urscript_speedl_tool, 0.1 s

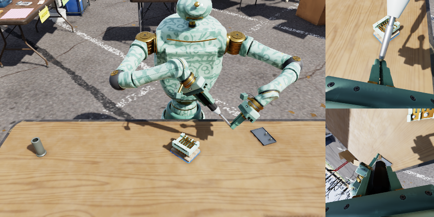R 198 662 863, 68 72 -16, -56 65 52, 33. L 321 780 838, -65 73 -20, -2 24 97, 4. Base. Camera 1695, 0 63 78, 100 0 0

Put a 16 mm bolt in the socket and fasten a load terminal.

speedl(in_tool([0.000, 0.000, 0.000, 0.00, 0.00, 0.00]), a=5) # right
rq_move(254) # right
speedl(in_tool([0.002, 0.007, -0.010, 0.03, -0.30, -0.05]), a=5) # left
rq_move(255) # left
set_base([0.000, 0.000, 0.00])
